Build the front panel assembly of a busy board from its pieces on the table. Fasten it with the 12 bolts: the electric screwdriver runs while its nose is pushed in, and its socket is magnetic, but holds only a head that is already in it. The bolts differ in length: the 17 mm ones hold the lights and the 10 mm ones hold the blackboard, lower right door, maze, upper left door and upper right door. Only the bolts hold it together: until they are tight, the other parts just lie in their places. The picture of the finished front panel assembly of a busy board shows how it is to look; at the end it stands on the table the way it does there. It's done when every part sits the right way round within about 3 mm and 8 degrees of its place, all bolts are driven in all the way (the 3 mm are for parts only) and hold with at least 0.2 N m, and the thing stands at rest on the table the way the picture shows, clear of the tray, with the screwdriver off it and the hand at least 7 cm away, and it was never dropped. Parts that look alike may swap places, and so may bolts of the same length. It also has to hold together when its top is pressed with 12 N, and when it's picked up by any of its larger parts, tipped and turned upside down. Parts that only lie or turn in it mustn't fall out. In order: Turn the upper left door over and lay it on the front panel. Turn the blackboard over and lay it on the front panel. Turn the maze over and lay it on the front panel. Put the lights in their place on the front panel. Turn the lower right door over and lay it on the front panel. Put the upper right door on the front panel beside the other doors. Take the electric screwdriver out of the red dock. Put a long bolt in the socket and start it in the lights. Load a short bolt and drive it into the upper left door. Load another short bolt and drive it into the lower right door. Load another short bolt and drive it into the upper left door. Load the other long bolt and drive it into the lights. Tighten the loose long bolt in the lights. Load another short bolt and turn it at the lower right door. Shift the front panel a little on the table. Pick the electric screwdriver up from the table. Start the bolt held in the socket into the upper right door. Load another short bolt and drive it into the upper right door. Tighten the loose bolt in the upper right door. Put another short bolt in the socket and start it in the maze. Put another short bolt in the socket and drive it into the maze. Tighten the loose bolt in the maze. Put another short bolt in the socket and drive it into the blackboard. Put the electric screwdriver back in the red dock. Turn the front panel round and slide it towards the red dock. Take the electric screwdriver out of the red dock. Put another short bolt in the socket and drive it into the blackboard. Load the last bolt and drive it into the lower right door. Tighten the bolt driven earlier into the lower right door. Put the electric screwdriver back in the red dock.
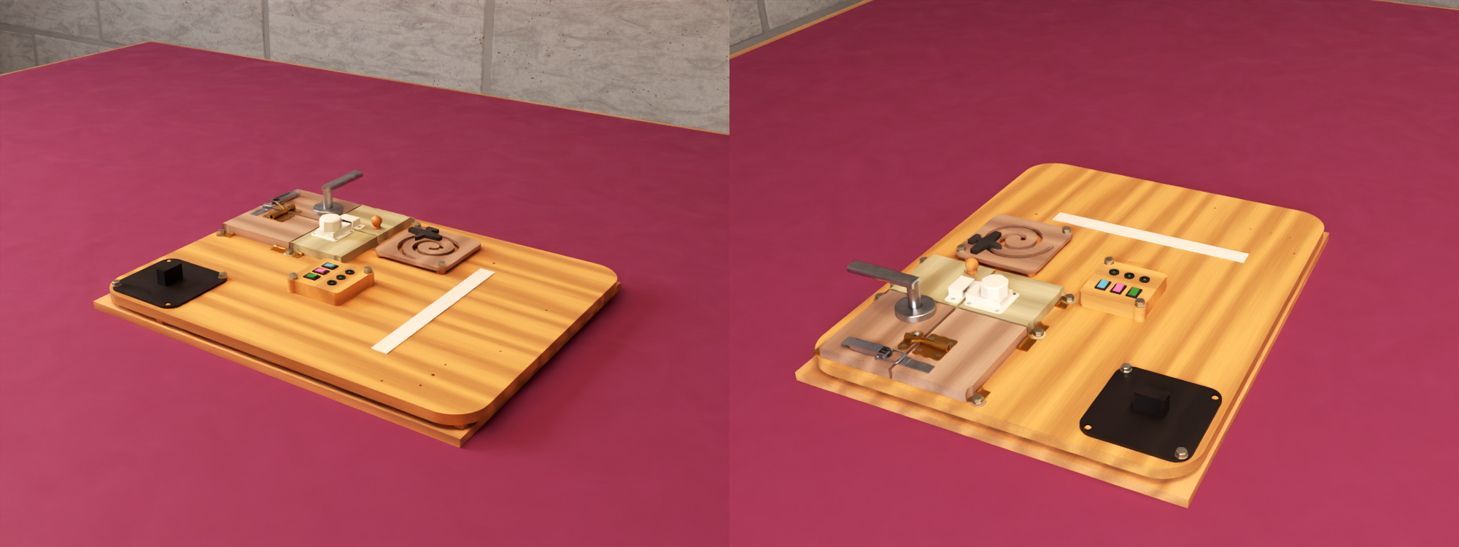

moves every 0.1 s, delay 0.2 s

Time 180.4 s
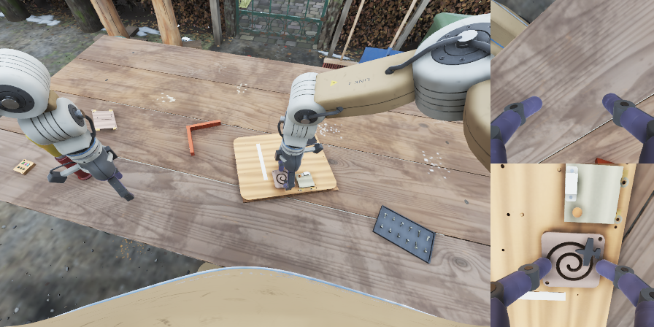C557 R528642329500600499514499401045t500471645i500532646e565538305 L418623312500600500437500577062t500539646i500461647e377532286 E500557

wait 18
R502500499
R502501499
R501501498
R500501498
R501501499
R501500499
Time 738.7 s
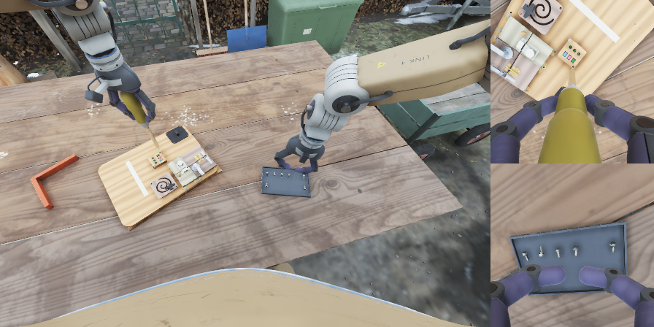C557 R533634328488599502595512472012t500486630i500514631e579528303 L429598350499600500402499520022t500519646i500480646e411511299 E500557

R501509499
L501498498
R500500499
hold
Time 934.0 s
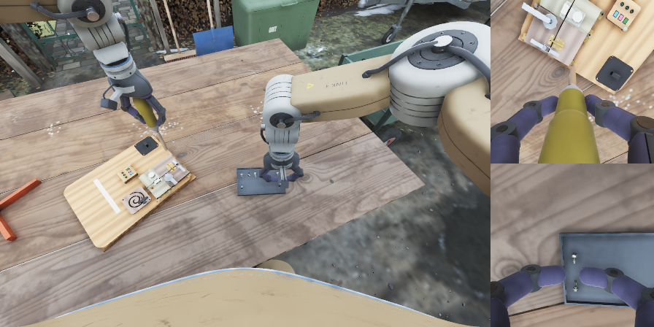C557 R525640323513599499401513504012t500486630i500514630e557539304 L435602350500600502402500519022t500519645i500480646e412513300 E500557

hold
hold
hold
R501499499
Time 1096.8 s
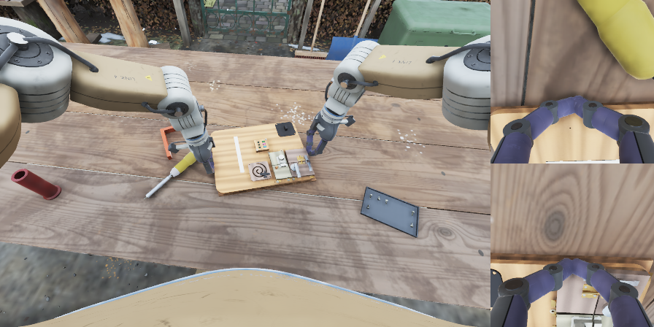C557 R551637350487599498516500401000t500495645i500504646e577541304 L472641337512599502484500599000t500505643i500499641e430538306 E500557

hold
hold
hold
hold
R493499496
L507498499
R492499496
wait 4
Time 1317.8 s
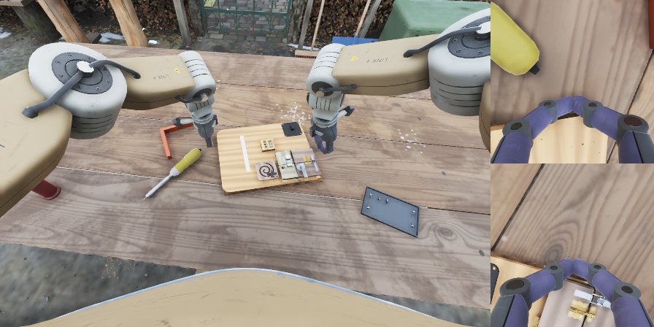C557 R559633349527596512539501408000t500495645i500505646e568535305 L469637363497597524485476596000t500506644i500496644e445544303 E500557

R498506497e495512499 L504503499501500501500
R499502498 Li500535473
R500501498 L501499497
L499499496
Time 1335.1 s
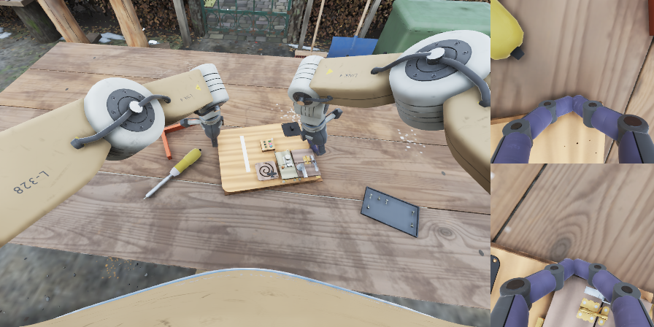C557 R556637351531594514541500409000t500496645i500505646e559541304 L473640365496597525485474595000t500506644i500496644e455551298 E500557

hold
hold
hold
hold
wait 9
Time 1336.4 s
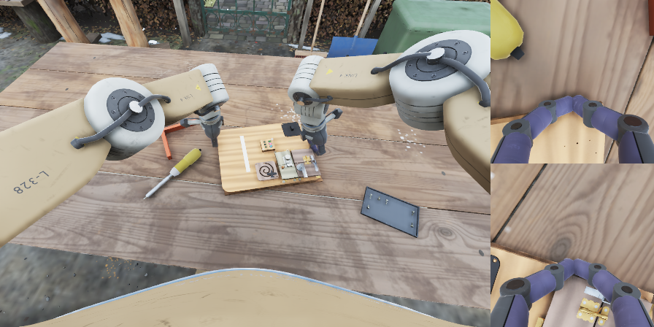C557 R556637351531594514541500409000t500496645i500505646e559541304 L473640365496597525485474595000t500506644i500496644e455551298 E500557

hold
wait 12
R499499498
R500499498 L498497496
R501498497
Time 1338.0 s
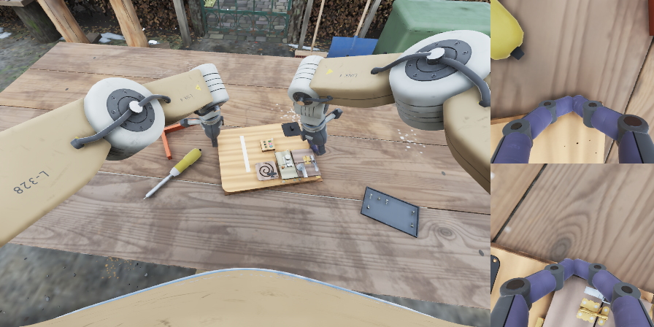C557 R556637351531594514541500409000t500496645i500505646e559541304 L473640365496597525485474595000t500506644i500496644e455551298 E500557

R501498497 L497497496500501500500
R501499498 L497498496500505500500
R501499498 L497498497500510500500
R500499497 L497501498501513500500
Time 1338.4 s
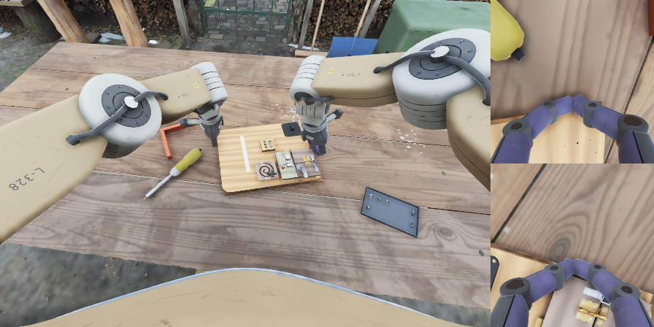C557 R556637351531594514541500409000t500496645i500505646e560541304 L472640365496597525486474596000t500506644i500496644e454550299 E500557

R500498498 L499498497500499500500
hold
hold
hold
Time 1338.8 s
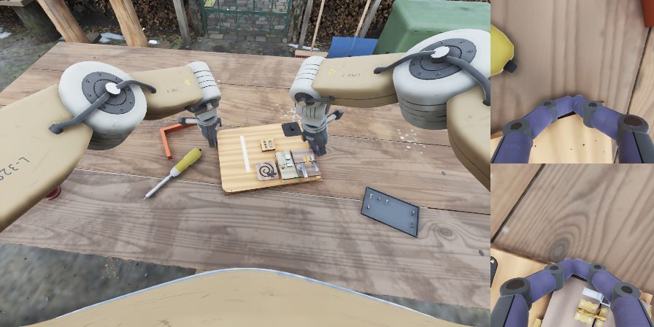C557 R556637350531594514541500409000t500496645i500505646e561541304 L472640365498597526495474596000t500506644i500496644e451549301 E500557

hold
hold
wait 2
L497498497501502500500
L497499497501506500500
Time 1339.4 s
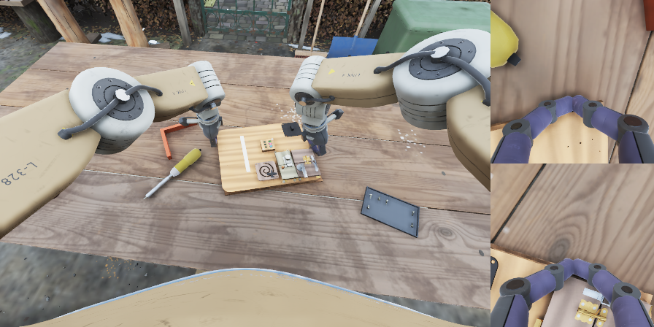C557 R556637351531594514541500409000t500496645i500505646e560541304 L472640365497597525492474596000t500506644i500496644e452549300 E500557

L496499498500510500500
R500499498 L497499498500513500500
L498498498500512500500e492502502
L498498497500509500500
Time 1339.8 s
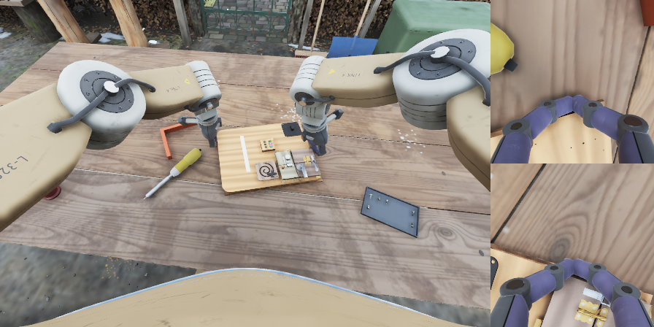C557 R556637351531594514541500409000t500496645i500505646e561541304 L472640365499597526500474597000t500506644i500496644e449548301 E500557

L498499497500505500500
L499498498500502499500
hold
R500499498 L499498497500500500500
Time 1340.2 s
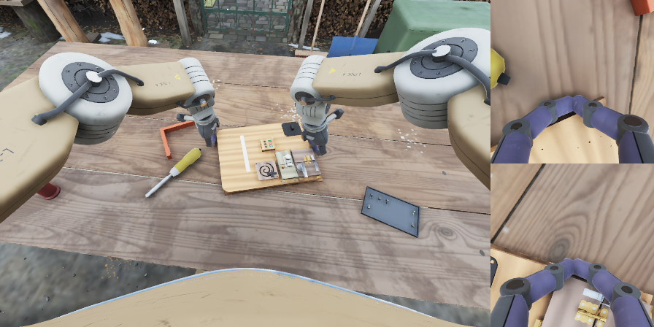C557 R556637350531594514541500409000t500496645i500505646e561541304 L471639365503596526513474596000t500506644i500496644e445546303 E500557

hold
hold
hold
hold
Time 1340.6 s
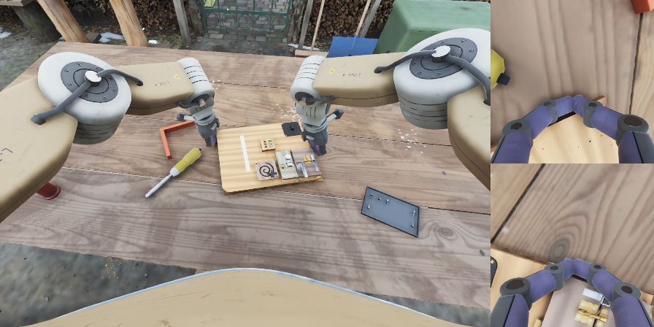C557 R556637351531594514541500409000t500496645i500505646e561541304 L471640365503597526514474596000t500506644i500496644e445546303 E500557

hold
hold
hold
hold
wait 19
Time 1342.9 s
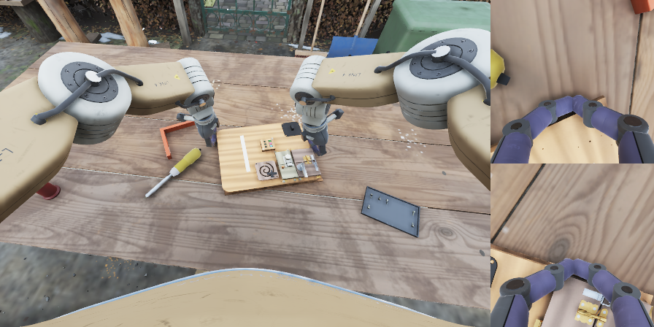C557 R556637350531594514541500409000t500496645i500505646e561541304 L471640365503597526514474596000t500506644i500496644e445546303 E500557

hold
hold
hold
hold
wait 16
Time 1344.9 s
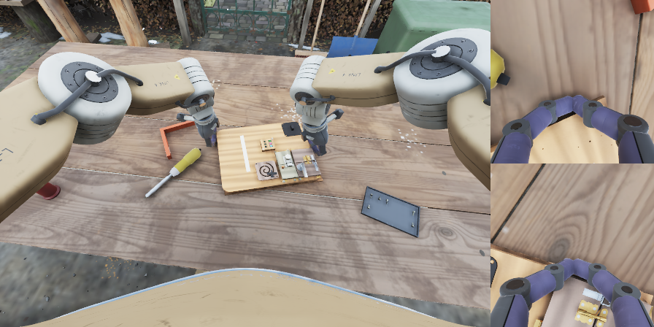C557 R556637350531594514541500409000t500496645i500505646e561541304 L471640365503597526514474596000t500506644i500496644e445546303 E500557

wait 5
L500498498
R499498498 Le507507497
L500498497
R499499498 L500498497
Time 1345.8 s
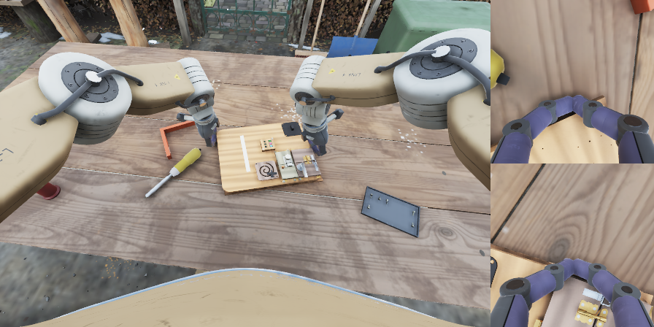C557 R556637350531594514541500409000t500496645i500505646e561541304 L472640365503597526514474596000t500506644i500496644e446546303 E500557

R498499498
hold
hold
hold
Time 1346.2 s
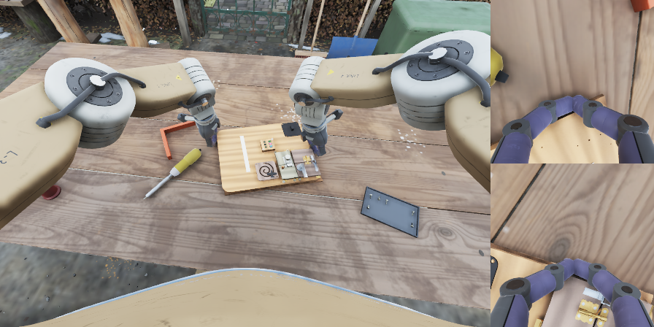C557 R556637351531594514541500409000t500496645i500505646e560541304 L472640365503597526514474596000t500506644i500496644e446548302 E500557

hold
hold
hold
hold
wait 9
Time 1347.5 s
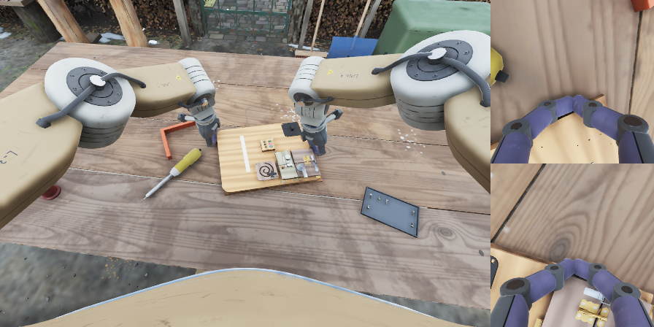C557 R556637351531594514541500409000t500496645i500505646e560541304 L472640365503597526514474596000t500506644i500496644e446548302 E500557

hold
hold
hold
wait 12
L500499497
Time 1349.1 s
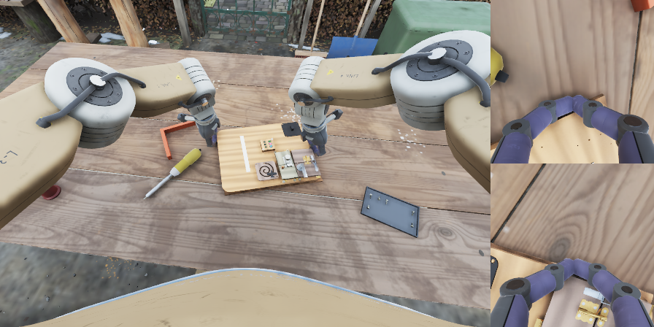C557 R556637351531594514541500409000t500496645i500505646e560541304 L472640365503597526514474596000t500506644i500496644e446548302 E500557

R498499498
hold
R497499498 L501498496
R497499498500500500500
R497499498
R496499498
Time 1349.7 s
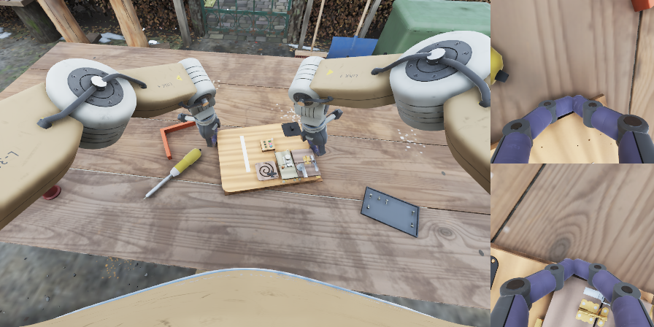C557 R556637351531594514541500409000t500496645i500505646e560542304 L472640365503597526514474596000t500506644i500496644e446548302 E500557

hold
hold
hold
hold
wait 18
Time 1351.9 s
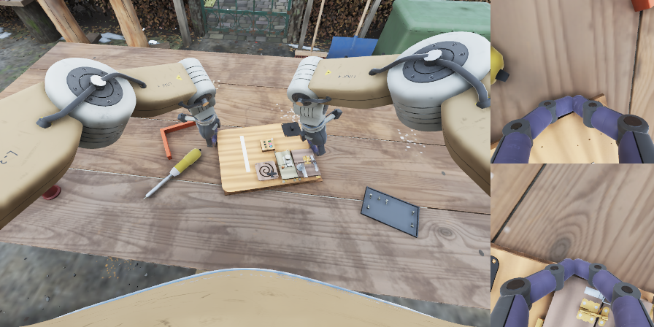C557 R556637351532594514541500409000t500496645i500506646e559542304 L472640365503597526513474596000t500506644i500496644e446548302 E500557

hold
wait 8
L502499497
hold
R495499498
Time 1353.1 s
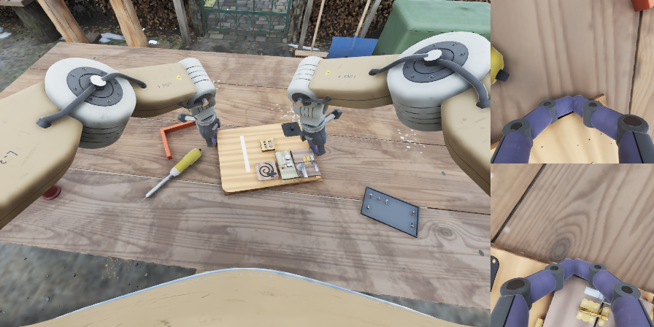C557 R556637351532594514541500409000t500496645i500506646e559542304 L472640365503597526513474596000t500506644i500496644e446548302 E500557

L503498496
hold
L504498496
hold
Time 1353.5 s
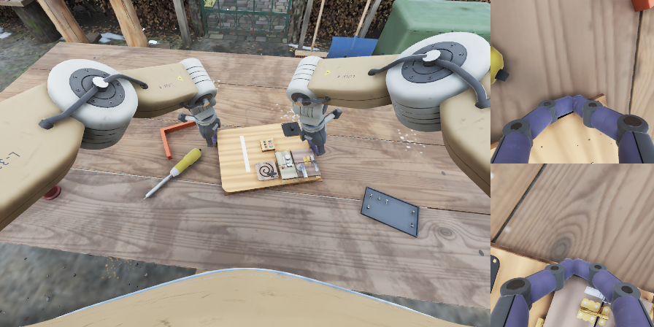C557 R556637351532594514540500409000t500496645i500506646e559542304 L472640365503597526513474596000t500506644i500496644e447548302 E500557

hold
R495500498
hold
hold
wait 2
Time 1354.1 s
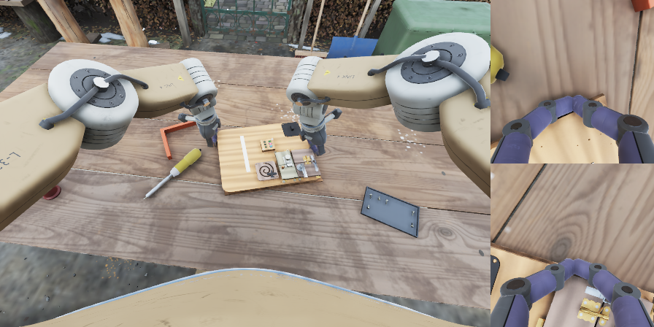C557 R556637351532594514540499409000t500497644i500506646e559542304 L472640365502597526513474596000t500506644i500496644e447548302 E500557

hold
hold
hold
hold
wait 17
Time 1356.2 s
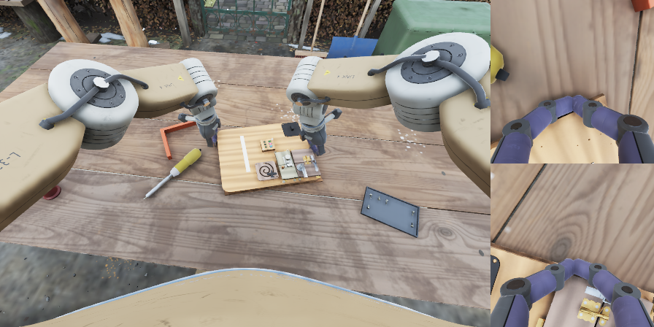C557 R556637351532594514540499409000t500497644i500506646e559542304 L472640365502597526513474596000t500506644i500496644e447548302 E500557

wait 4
R494499497
hold
R494500498 L505498496
R493500498
L506499496
hold
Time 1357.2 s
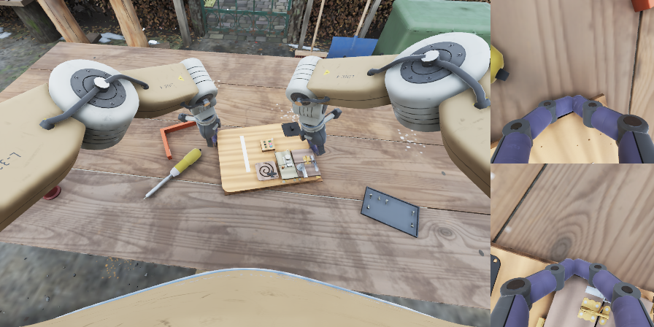C557 R555637351532594514540499408000t500497644i500506646e558542304 L472640365502597526513474596000t500506644i500496644e447548302 E500557

Li500536473
hold
hold
hold
hold
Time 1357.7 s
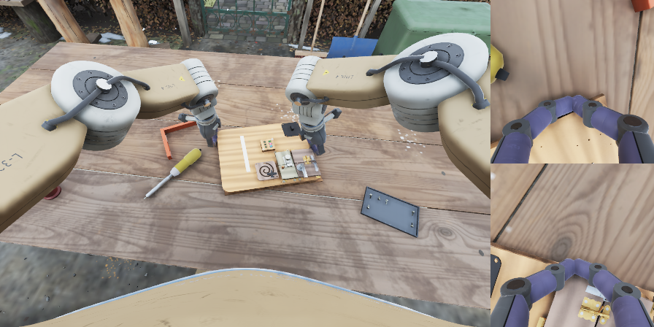C557 R555637351532594514540499408000t500497644i500506646e558542304 L472640366502597526513474596000t500506644i500496644e448548302 E500557

hold
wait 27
R494500498 L505499496
R495500498 L504499497
R497500497 L502498497
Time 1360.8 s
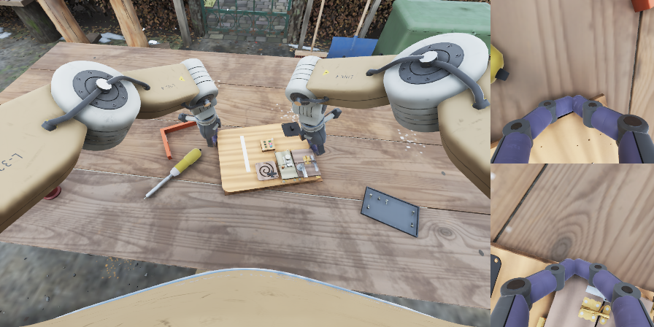C557 R555637351532594514540499408000t500497644i500506646e558542304 L472640366502596526513474596000t500506644i500496644e448548302 E500557

R500500497 L499498497
R502500497500500500500 L497498498500500500500
R503499496 L496497498
R505495496 L495494498
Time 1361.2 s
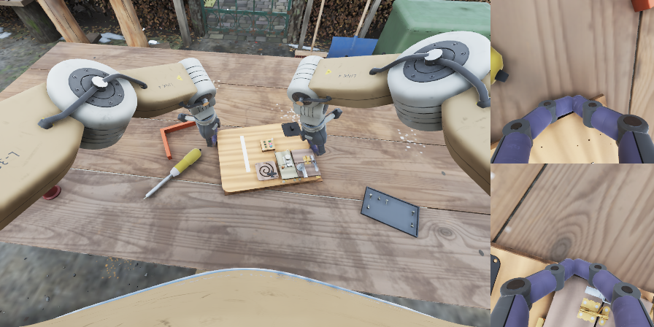C557 R556637351531594514541500409000t500497644i500506646e559542304 L472640365503597526513474596000t500506644i500496644e447548302 E500557

R505490497 L494490498
R504487498 L494487497
R503485498500501501500t500526483i500459469 L496485495499499500500i500535474
R501483499500505504500t500518489i500470480 L500482488497496499500t500483490i500525484
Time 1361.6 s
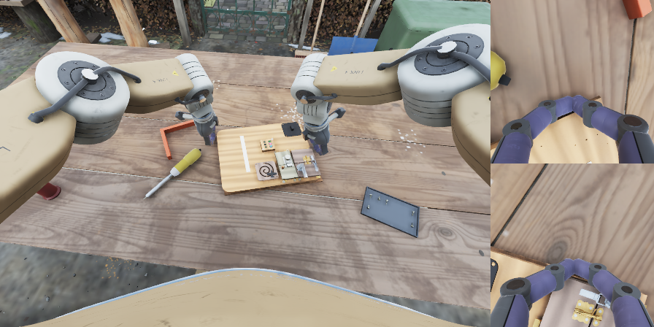C557 R557635350532594514541500409000t500496644i500506646e561540304 L471638366503597526513474596000t500506644i500496644e445546303 E500557

R498482500500510507500t500501498i500491495 L503479480495493498500t500500499i500503498
R494482500500515510500t500483501i500515500 L506476471493489497500t500516502i500484502
R491481500500519511500t500491501i500508500 L508475465491486497500t500511502i500487502
R490481499499520512500t500482501i500519501 L509474463491485498500t500519502i500477503
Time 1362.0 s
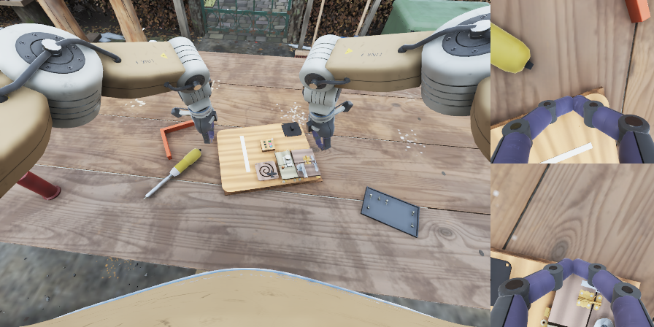C557 R557628351526596511531503405000t500493645i500505646e565535304 L471630360503598522505478597000t500508644i500495644e440539304 E500557

R490481499498520513500t500494501i500508501 L510473462490484499500t500506501i500491502
R491481500498520512500t500484500i500517500 L510474463490484500500t500515500i500484501
R491482500498519511500t500495500i500507500e499493500 L509476466490486500500t500505500i500494500e507482498
R492486499498515509500t500485500i500516500 L507481473492489500500t500515500i500484500
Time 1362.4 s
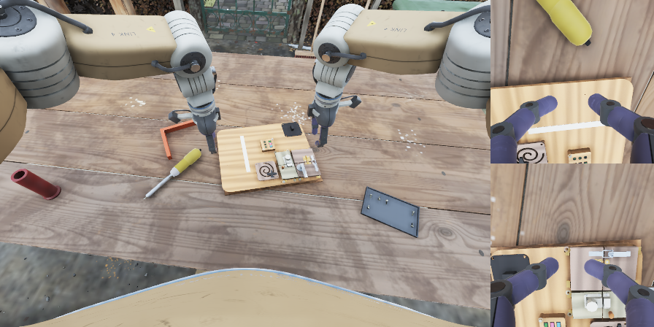C557 R553621351513599505505504400026t500478646i500520646e569532304 L475620347502599512486489598031t500525646i500477647e436532305 E500557

R495491499498509506500t500485500i500516500 L505488481494492501500t500513500i500486500e509487497
R498496498499504503500e497502500 L502495489
Li500494499
hold
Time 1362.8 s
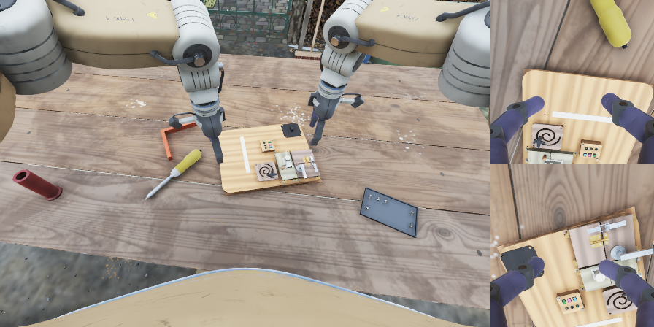C557 R549617352500600500481500402061t500460646i500538647e570531305 L478614335500600501468499595063t500541646i500461647e437525305 E500557

L498501498
R499498498500500500500
hold
hold
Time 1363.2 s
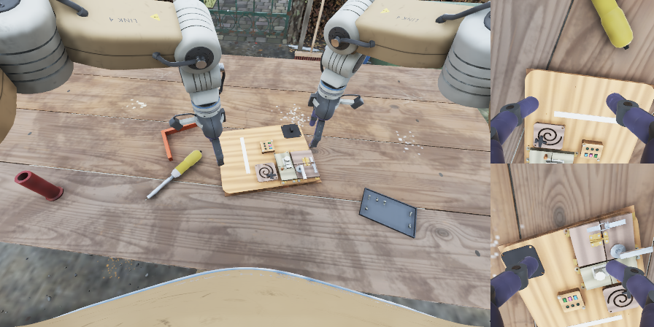C557 R549618352499600501481500402070t500457646i500543646e570532304 L478615335500600500468500595070t500543646i500457646e438526304 E500557

R500499497
hold
hold
hold
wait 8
